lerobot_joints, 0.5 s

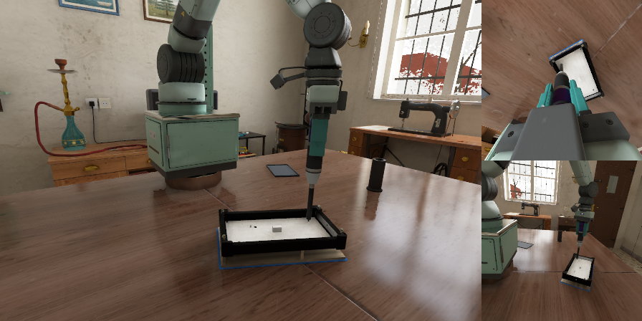R joints -5 36 13 108 -12 38 -22, 451 88 197, 0 0 -100, 73 -68 0, 32. Camera 793 -322 307, -81 53 -27, 54 84 2
{"j1.pos": -4.8, "j2.pos": 35.9, "j3.pos": 12.9, "j4.pos": 107.8, "j5.pos": -12.4, "j6.pos": 37.8, "j7.pos": -21.9, "grip.pos": 34}

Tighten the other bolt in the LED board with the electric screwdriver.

{"j1.pos": -5.1, "j2.pos": 36.4, "j3.pos": 12.6, "j4.pos": 107.6, "j5.pos": -12.6, "j6.pos": 37.6, "j7.pos": -21.7, "grip.pos": 24}
